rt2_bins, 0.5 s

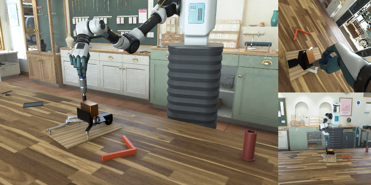R 582 -442 259, 2 -3 -100, 97 26 1, 22, tips 14 27 124, 23 62 125, 8 67 125, -10 43 55, -22 42 50. Base. Camera 1545 139 474, -92 -30 -27, -31 95 0

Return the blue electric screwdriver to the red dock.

0 128 128 128 128 128 128 235 129 129 128 128 128 128 128 128 128 128 128 128 128 128 128 128 128 128
